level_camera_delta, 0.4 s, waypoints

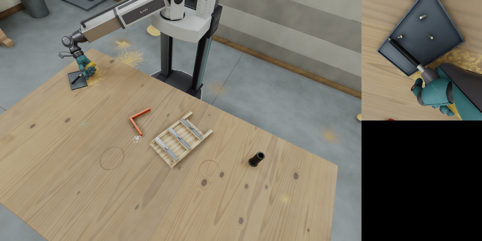R -491 896 863, 59 10 -80, 7 98 17, 0, tips 36 64 102, 19 32 74, 5 29 74, -8 26 68, -20 28 67. Base. Camera 943, 6 84 54, 100 -7 0

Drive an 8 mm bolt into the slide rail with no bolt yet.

R503472504500500500500t497502499i501499491m500500500r500501491l502500484 B500500500
